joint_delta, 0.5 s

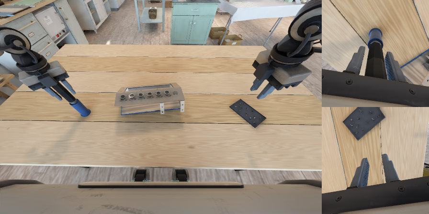R joints 90 71 -83 121 -95 105 -49, 370 -334 213, 3 -21 -98, -99 -13 0, 28. L joints 112 72 -121 100 -86 79 66, 416 395 148, 0 0 -100, 64 -76 0, 42. Torso joints 386. Base. Head 0 55. Camera 112 0 488, 57 0 -82, 0 -100 0

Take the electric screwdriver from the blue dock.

R502499502499502503499500 L517497482501505496505460 T498 B500500500
